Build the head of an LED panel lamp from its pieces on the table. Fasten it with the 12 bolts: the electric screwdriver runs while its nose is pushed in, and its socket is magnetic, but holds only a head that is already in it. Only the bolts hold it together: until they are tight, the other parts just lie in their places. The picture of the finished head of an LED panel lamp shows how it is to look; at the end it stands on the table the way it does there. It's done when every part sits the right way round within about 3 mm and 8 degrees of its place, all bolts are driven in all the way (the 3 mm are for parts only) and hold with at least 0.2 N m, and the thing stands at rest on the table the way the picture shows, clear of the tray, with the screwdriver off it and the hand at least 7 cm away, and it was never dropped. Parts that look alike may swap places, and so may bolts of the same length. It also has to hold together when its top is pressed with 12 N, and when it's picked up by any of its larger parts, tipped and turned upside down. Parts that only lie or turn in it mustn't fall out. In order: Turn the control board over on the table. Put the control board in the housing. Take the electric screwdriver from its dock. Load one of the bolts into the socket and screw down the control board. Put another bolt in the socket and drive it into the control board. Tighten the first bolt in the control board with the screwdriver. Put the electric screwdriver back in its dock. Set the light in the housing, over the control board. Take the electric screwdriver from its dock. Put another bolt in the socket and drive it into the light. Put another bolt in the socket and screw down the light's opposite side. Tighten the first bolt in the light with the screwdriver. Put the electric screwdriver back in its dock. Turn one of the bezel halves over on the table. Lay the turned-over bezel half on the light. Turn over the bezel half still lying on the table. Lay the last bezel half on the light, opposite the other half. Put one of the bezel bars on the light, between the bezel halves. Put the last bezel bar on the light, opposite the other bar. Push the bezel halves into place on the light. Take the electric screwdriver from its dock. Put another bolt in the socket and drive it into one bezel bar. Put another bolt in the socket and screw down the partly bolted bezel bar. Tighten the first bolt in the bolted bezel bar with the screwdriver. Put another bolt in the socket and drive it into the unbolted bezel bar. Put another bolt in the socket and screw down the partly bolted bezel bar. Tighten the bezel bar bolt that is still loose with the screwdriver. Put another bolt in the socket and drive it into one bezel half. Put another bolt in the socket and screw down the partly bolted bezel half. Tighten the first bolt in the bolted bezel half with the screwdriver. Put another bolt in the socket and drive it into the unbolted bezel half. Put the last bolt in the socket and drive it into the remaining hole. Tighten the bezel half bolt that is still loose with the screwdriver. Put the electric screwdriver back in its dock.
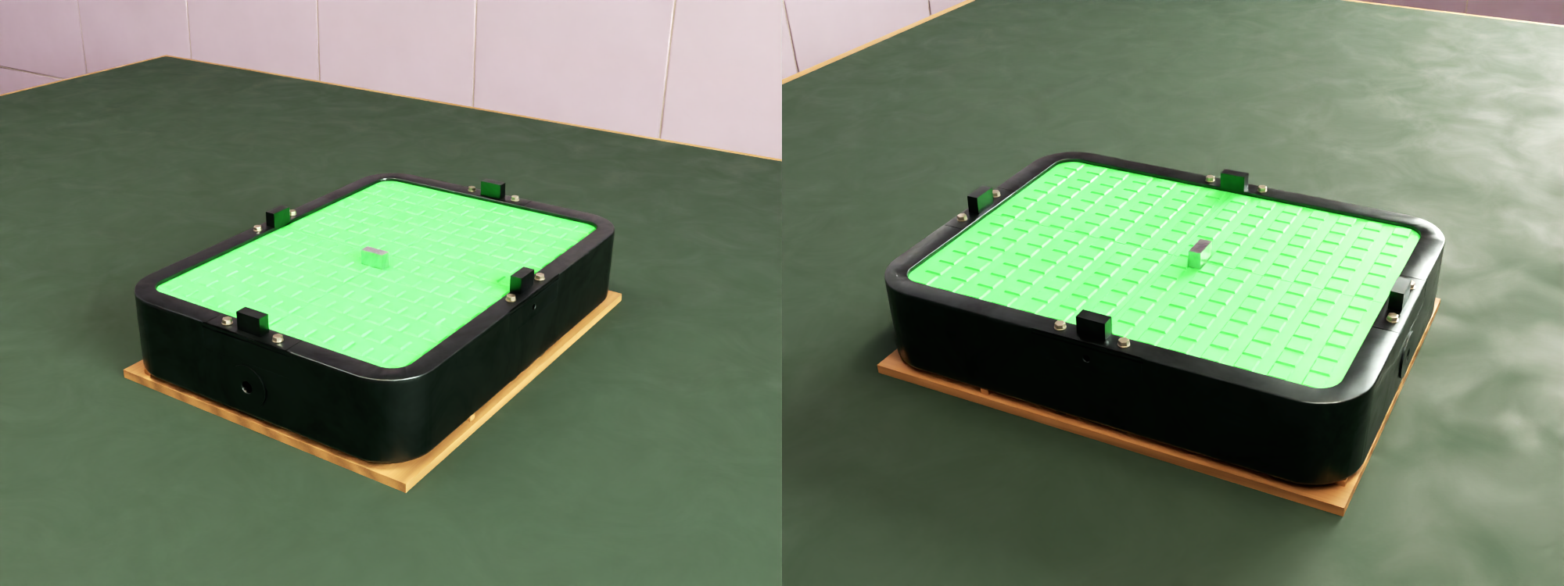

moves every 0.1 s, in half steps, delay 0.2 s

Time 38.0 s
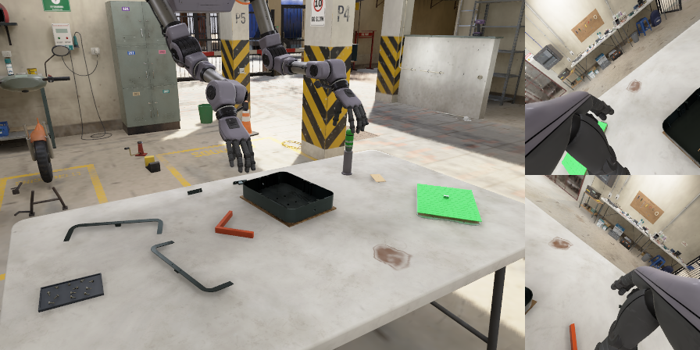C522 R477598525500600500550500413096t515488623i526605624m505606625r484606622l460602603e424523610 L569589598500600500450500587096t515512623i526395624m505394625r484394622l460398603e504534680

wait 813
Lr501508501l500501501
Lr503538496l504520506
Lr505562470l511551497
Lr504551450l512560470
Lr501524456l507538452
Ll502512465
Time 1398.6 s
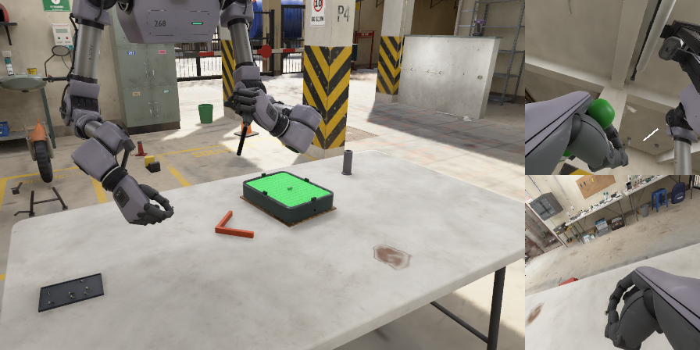C522 R443604455572554545534529411000t516541608i521550609m505545563r488543556l472541551e361560525 L472545503402487517500582558004t515480627i519466616m505456578r489460576l473463573e483557576

R564464493500472475500 L498496493
R566464491500470475500 L499496494497498497500t500496500
R566464491498472475500 L500496492i500501500
R564464493497472477500 L498496491
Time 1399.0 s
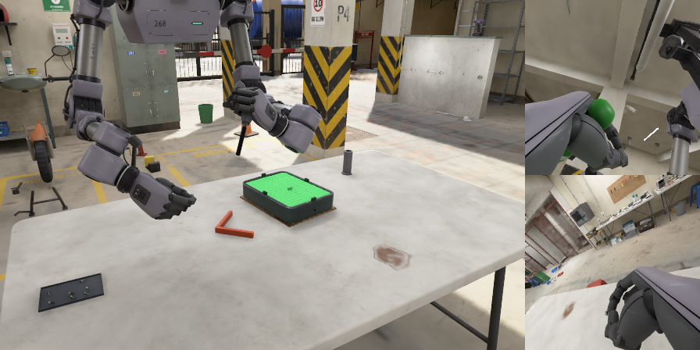C522 R457595454570541559556519420000t516541608i521550609m505545563r488543556l472541551e371559514 L471545501402488517500582557005t515480627i520465616m505456578r489460576l473463573e482556574

R563464497497472477500 L496498493497500497500
R561464496497474477500 L498498493497498497500
R559466496499474477500 L498498493t501495500
R548472497498478481500 L499498496
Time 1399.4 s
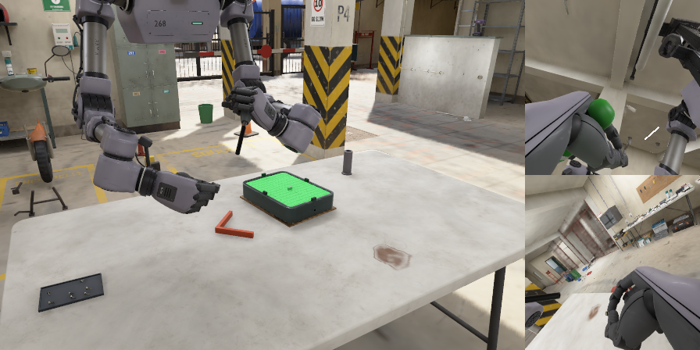C522 R470587453563531572574506433000t516541608i521550609m505545563r488543556l472541551e384555503 L471545499402489516500583555005t515480627i519465617m505456578r489460576l473463573e482555573

R536478496499484485500 L499498496499500498500
R521488499499492494500 Lt500496500
hold
hold
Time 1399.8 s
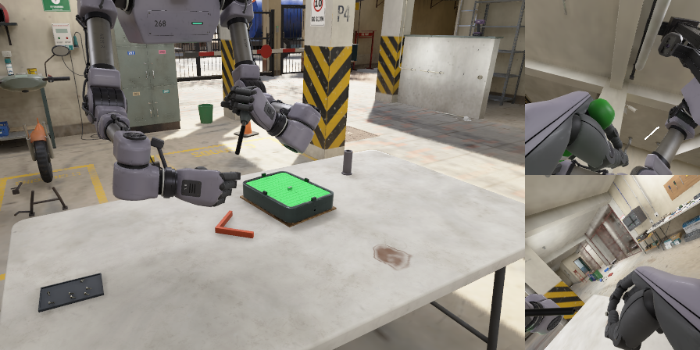C522 R480581453555523580583495444000t516541608i521550609m505545563r488543556l472541551e394549495 L470544498402490515500584555005t516480627i519465617m505456578r489460576l473463573e482555572

R500500500500500500500
R500500498
hold
hold
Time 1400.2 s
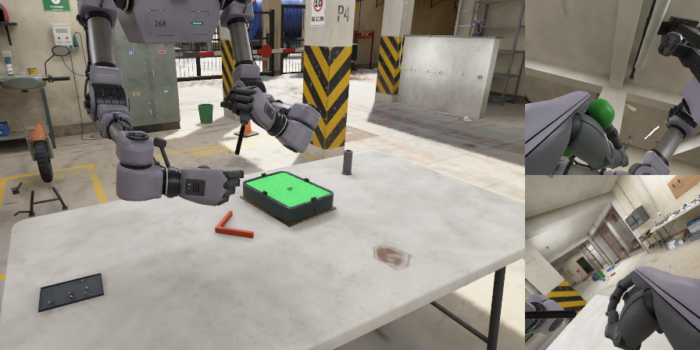C522 R480581453555524580583495445000t516541608i521550609m505545563r488543556l472541551e395549495 L470544498402490515500584555005t516480627i519465617m505456578r489460576l473463573e482555572

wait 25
R502500500500500498500
R504498507506504493500
R509494521514514483500
R511494531525524475500
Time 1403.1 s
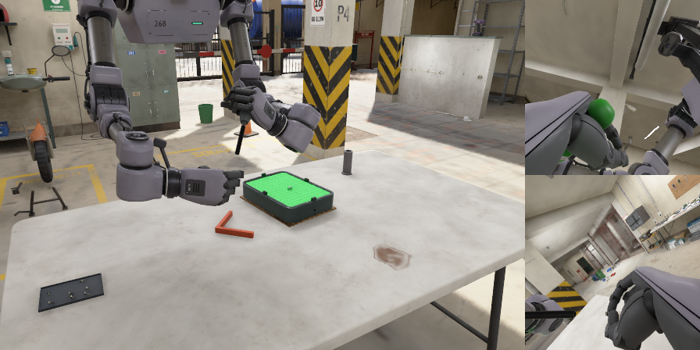C522 R480581453555523580583494444000t516541608i521550609m505545563r488543556l472541551e394549495 L470544498402490515500584555005t516480627i519465617m505456578r489460576l473463573e482555572

R507492532532530471500
R501490523528526476500
R499494512516514485500
hold
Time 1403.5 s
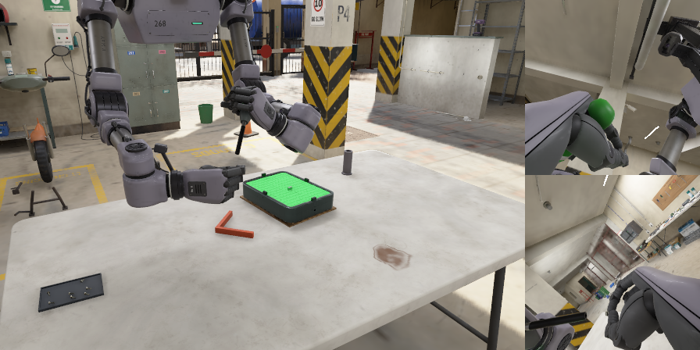C522 R482579459570498571571492430000t516541608i521550609m505545563r488543556l472541551e389556506 L470544498402490515500584555005t516480627i519465617m505456578r489460576l473463573e482555572

hold
hold
hold
hold
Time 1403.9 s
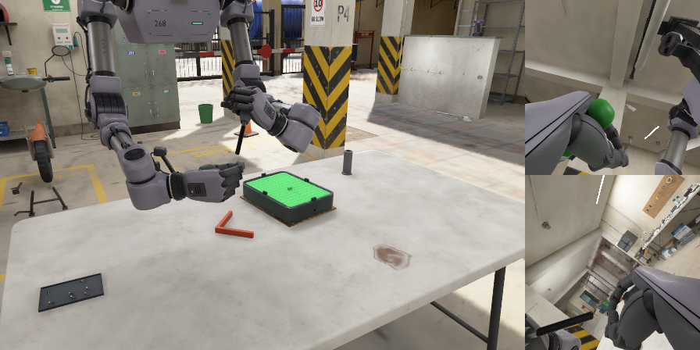C522 R482578459573492568568492427000t516541608i521550609m505545563r488543556l472541551e388556507 L470544498402490515500584555005t516480627i519465617m505456578r489460576l473463573e482555572

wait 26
R500498500500502502500
R500494502497504505500 Lt499495500
R499490506492508508500
R498488508487510509500
R500488508487512511500
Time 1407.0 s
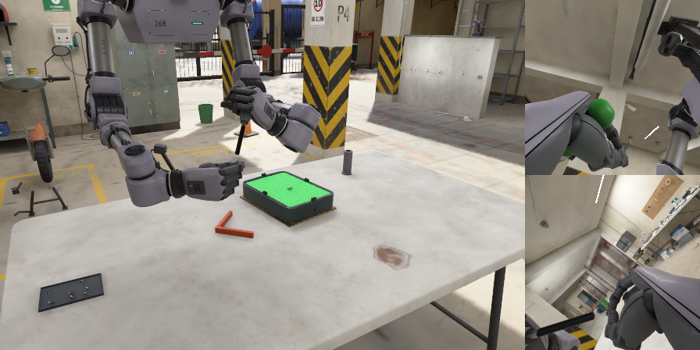C522 R482577460575497566566492425000t516541608i521550609m505545563r488543556l472541551e386558510 L470544498402490515500584555005t515481627i519465617m505456578r489460576l473463573e482555572

R500488508489512512500 Lt500495500
R498488508491510510500
R499492506492510508500
R501494504494510507500 Li500499500
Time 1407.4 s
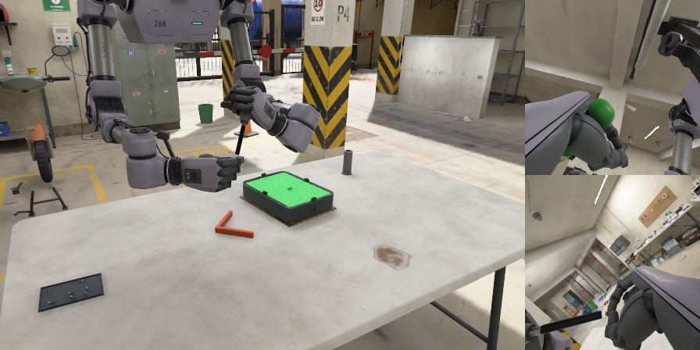C522 R482575461580508560560491421000t516541608i521550609m505545563r488543556l472541551e383560518 L470544498402490515500584555005t515481627i519465617m505456578r489460576l473463573e482555572

R501496506497508505500
R499498504497508505500
R500498502497508505500r500500501l500499500 Lt501495500i500501500
R501496502497506505500m500500501
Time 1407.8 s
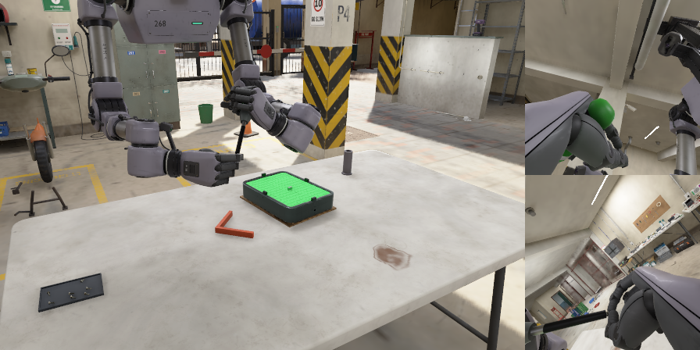C522 R482574462583514554555491417000t515541608i521550609m505545563r488543556l472541551e383562523 L470544498402490515500584555006t515481627i520464617m505456578r489460576l473463573e482555572

R501498502497506505500
R502498500497506503500m500501500
R503500503497504503500m500500499r500500499
R503500503499504504500m500500499
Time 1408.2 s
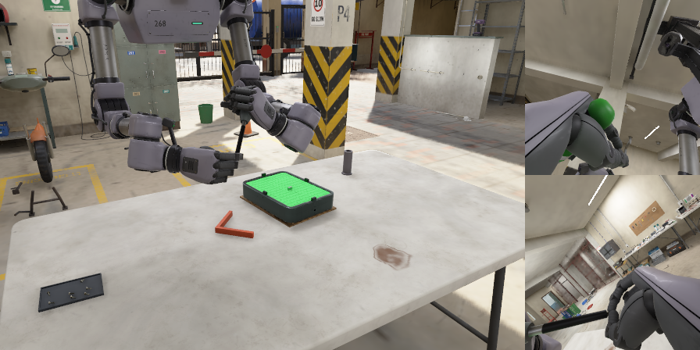C522 R482574462585519550552491415000t515541608i521550609m505545564r488543557l472540551e383562527 L470544498402490515500584555006t515481627i520465617m505456578r489460576l473463573e482555572

R501498502499506504500
R501500502497506503500
R501498502497504503500
R503498503497504505500
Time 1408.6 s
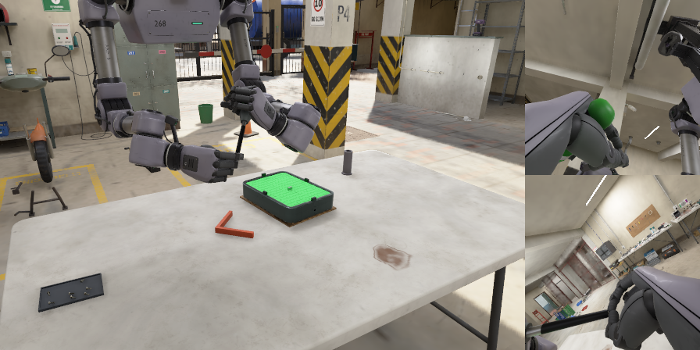C522 R483574462586522546549492413000t515541608i521550609m505545563r488543556l472540551e384563530 L470544498402490515500584555006t515481627i520465617m505456578r489460576l473463573e482555572

R501498502497506505500
R501500502497508505500l500501500
R501498502496508507500
R500498502496508507500
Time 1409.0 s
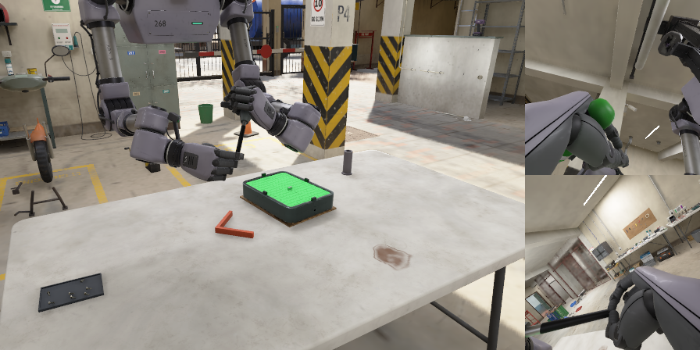C522 R483574462587526542545491411000t515541608i521550609m505545563r488543556l472540551e386563533 L470544498402490515500584555006t515481627i520465617m505456578r489460576l473463573e482555572

R498496501496508507500
R497498503497508505500
R498496501497508505500t502504498
hold
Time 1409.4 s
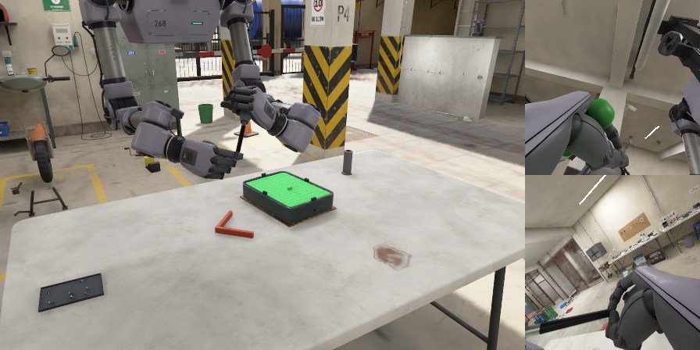C522 R482574462588532536540491409000t515541608i521550610m505545563r488543556l472541551e388563537 L470544499402490515500584555006t515481627i520465617m505456578r489460576l473463573e482555572

R500498502500502502500
hold
hold
hold
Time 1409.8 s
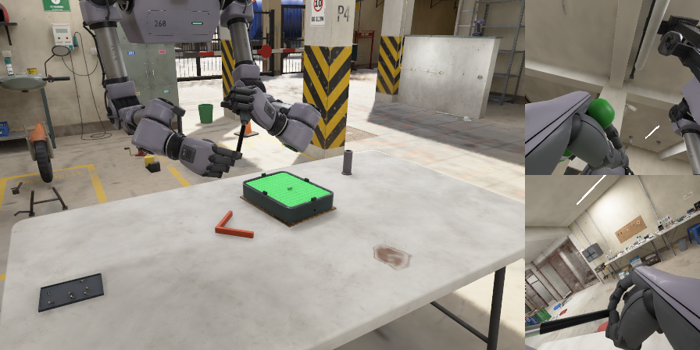C522 R482574462588534533538491408000t515541608i521550610m505545563r488543556l472541551e389563539 L470544499402491515500584555006t515481627i520465617m505456578r489460576l473463573e482555572

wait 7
Rt502503499r500500501l500499500 Li500501499
R502500500500500502500i500496498m500500501r500499501l500499501
R502500500498502501500t502502499m500500502r500499502
R502500500498502501500i500497498m500499503r500499502l500499502
R500500500500502502500m500499503r500499502 Li500500501
